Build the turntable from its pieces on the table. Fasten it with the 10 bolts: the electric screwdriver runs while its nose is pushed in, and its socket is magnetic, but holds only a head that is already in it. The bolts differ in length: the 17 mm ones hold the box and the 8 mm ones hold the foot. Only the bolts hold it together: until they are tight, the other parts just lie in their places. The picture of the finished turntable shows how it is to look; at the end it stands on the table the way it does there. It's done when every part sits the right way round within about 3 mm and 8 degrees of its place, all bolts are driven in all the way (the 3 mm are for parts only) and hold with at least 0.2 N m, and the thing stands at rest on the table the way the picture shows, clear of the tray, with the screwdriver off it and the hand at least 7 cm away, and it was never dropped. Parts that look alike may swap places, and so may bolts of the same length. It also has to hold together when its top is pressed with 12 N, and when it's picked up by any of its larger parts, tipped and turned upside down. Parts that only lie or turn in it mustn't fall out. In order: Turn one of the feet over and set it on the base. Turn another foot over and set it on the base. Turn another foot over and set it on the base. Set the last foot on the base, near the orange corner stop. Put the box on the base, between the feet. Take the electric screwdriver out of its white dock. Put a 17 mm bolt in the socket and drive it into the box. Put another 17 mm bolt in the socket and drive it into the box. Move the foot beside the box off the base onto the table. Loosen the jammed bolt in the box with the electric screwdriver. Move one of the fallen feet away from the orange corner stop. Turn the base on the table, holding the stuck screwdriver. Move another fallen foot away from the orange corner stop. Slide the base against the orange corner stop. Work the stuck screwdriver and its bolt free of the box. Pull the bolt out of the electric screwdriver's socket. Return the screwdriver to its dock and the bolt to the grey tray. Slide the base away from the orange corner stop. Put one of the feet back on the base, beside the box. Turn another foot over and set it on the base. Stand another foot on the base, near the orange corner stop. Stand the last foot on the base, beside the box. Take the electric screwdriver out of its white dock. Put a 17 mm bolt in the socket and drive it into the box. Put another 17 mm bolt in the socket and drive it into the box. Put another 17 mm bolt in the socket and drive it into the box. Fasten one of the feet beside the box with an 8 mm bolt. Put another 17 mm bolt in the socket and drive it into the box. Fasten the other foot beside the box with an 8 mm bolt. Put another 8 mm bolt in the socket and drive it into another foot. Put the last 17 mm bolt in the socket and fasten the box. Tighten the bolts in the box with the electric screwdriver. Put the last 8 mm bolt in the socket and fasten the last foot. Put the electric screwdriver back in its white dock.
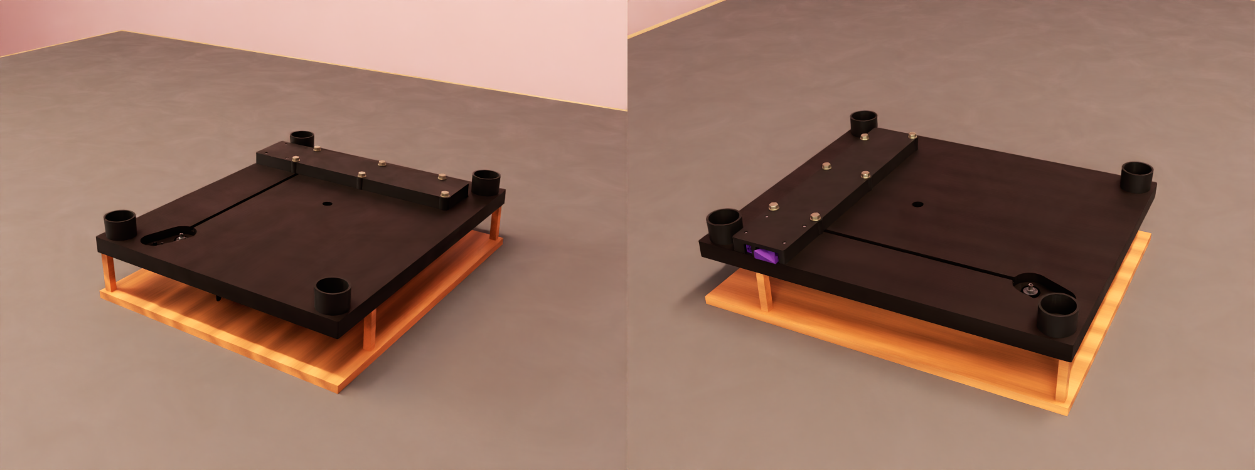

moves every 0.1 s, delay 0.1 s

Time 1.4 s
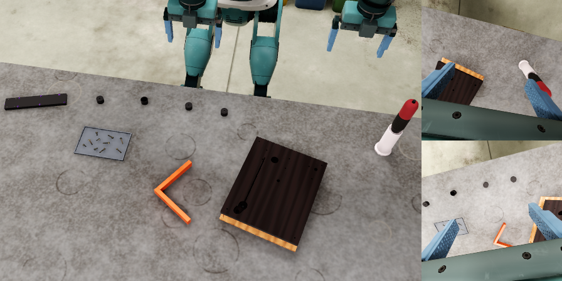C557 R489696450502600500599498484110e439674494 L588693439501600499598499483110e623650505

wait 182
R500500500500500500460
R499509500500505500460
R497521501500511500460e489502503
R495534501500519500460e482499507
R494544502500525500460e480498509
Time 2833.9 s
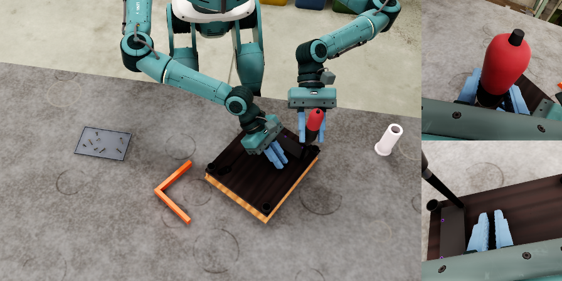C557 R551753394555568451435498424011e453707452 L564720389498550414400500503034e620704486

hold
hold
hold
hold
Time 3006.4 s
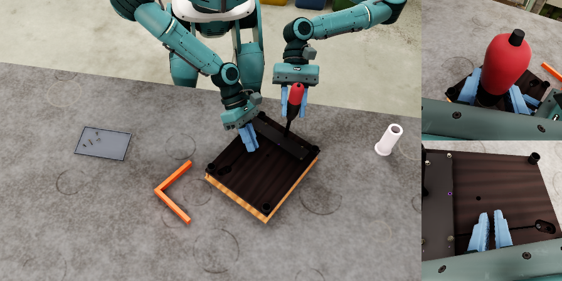C557 R531752406536568436442462428010e455668457 L555720408492550414400500510034e624700490

hold
hold
hold
hold
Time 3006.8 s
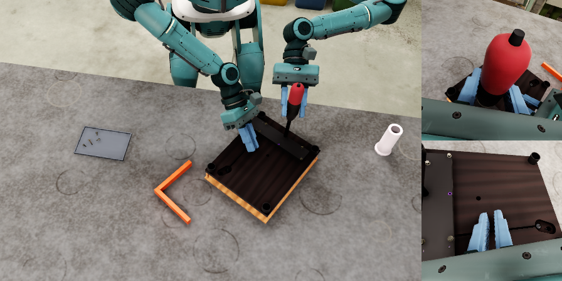C557 R531752406536568436442462428010e455668457 L555720408492550414400500510034e624700490

L500507499
hold
hold
hold
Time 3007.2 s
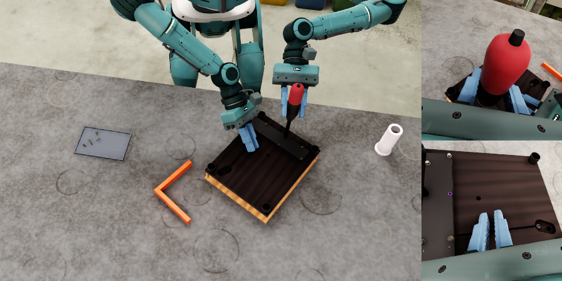C557 R531752406536568436442462428010e455668457 L555720408492550414400500510034e624700490

hold
hold
hold
L500507499
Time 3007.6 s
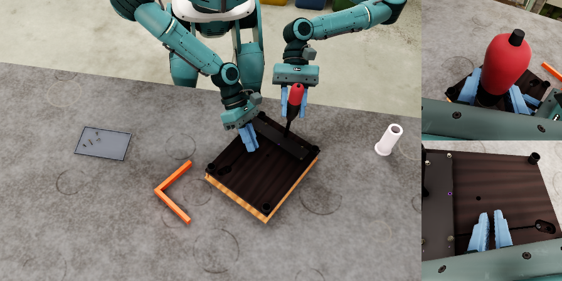C557 R531752406536568436442462428010e455668457 L555720408492550414400500510034e624700490

hold
hold
hold
hold
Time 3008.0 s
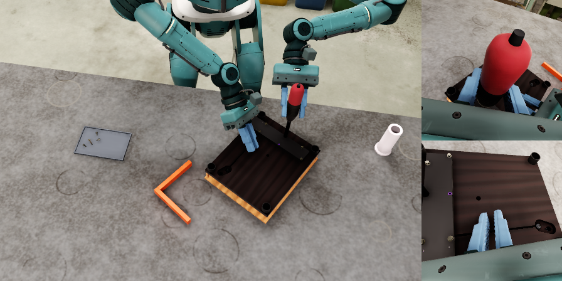C557 R531752406536568436442462428010e455668457 L555720408492550414400500509034e624700490

hold
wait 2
L500507499
hold
hold
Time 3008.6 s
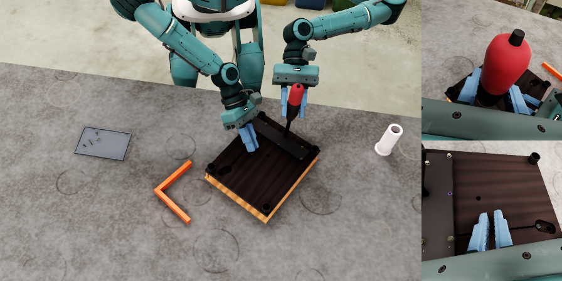C557 R531752406536568436442462428010e455668457 L555721408492550414400500510034e624700490

hold
hold
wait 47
L500505499
L500497499
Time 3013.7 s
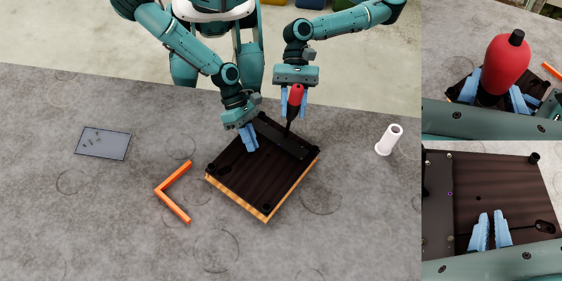C557 R531752406536568436442462428010e455668457 L555721408492550414400500510034e624700490

L500488499
L500484499
R500504501 L500480500
R499496503e495498499 L500490500
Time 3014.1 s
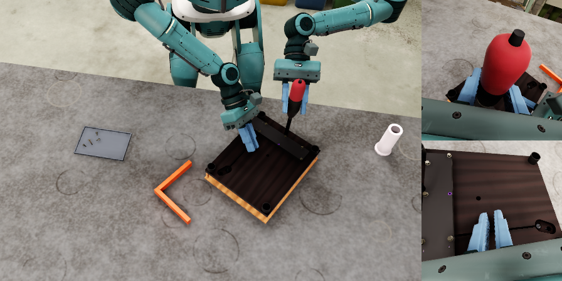C557 R531752406536568436442463428010e455668457 L555714407491551414400500510034e624698489

R496487505e487496500 L500496500
R485483508501498502500e474495501
R474487511502495504500e463498503
R462495510504493506500e453503504
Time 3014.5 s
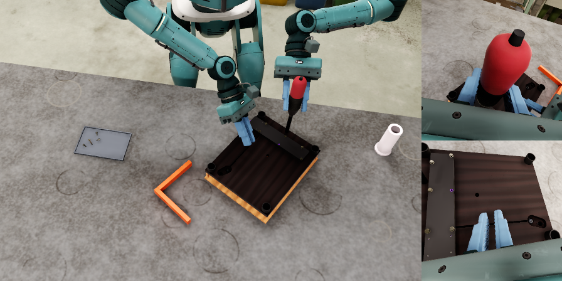C557 R527747409535570438444462426011e449667457 L555713407491550414400500510034e624697489

R454502508506490508500e448508506
R449504506506489509500e446512510
R448505507506488509500e449512514
R447505506506488510500e453513516
